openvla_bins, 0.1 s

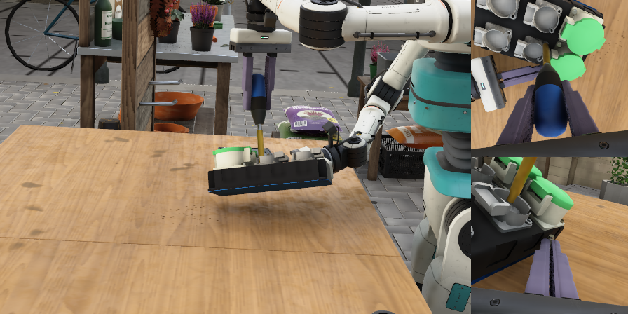R 50 55 1816, -92 26 -30, -37 -29 88, 3. L 48 -118 1762, -5 97 24, -95 3 -32, 36. Base. Camera 1363, 6 -96 -27

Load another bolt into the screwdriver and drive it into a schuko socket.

128 128 128 128 128 128 0 128 128 128 128 128 128 1 128 128 128
